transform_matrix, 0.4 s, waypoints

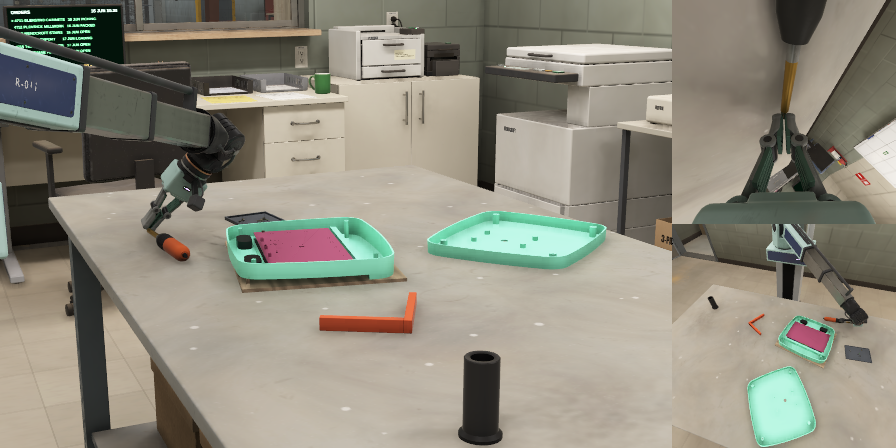R 489 637 29, -56 34 -75, -82 -18 54, 2. Base. Camera 56 -1239 473, 40 89 -23, 91 -41 -1
matrix: -0.053 -0.825 -0.563 0.489 -0.923 -0.175 0.344 0.637 -0.382 0.538 -0.752 0.029; gripper: 0.002
base: 0.000 0.000 0.000

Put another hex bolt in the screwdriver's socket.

matrix: -0.049 -0.830 -0.555 0.487 -0.920 -0.179 0.349 0.632 -0.389 0.528 -0.755 0.029; gripper: 0.000
